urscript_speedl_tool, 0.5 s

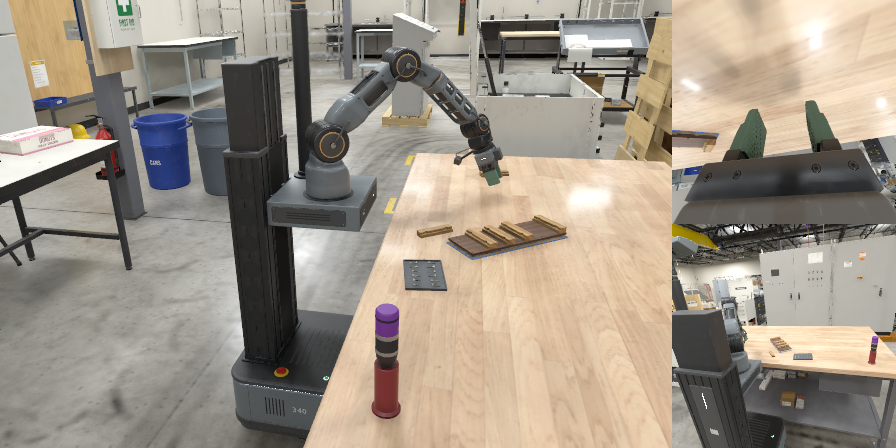R 514 552 1698, 39 91 -13, 38 -3 93, 51. Base. Camera 616, -1 38 92, 100 3 0

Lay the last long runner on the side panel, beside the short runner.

speedl(in_tool([0.028, 0.227, -0.006, -0.18, -0.08, -0.44]), a=5)
rq_move(118)
set_base([0.000, 0.000, 0.000])
